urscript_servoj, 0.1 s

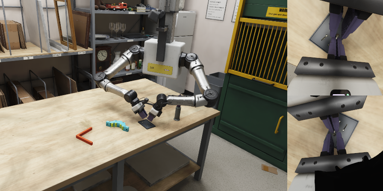R joints 54 32 -82 107 -108 48 -22, 432 12 57, 0 66 -75, 100 0 0, 12. L joints 58 36 -84 110 69 -64 -19, 433 58 48, -1 -40 -92, -100 1 1, 2. Torso joints 311. Base. Camera 1819 459 834, -87 -29 -39, -34 94 7
servoj([0.9439, 0.5562, -1.4297, 1.8640, -1.8829, 0.8411, -0.3890]) # right
rq_move(223) # right
servoj([1.0116, 0.6271, -1.4620, 1.9117, 1.2000, -1.1213, -0.3350]) # left
rq_move(250) # left
set_torso([0.311])
set_base([0.000, 0.000, 0.0000])

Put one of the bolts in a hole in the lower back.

servoj([0.9409, 0.5516, -1.4312, 1.8616, -1.8881, 0.8407, -0.3856]) # right
servoj([1.0120, 0.6270, -1.4618, 1.9119, 1.2010, -1.1221, -0.3354]) # left
rq_move(254) # left
set_base([0.000, 0.000, -0.0001])
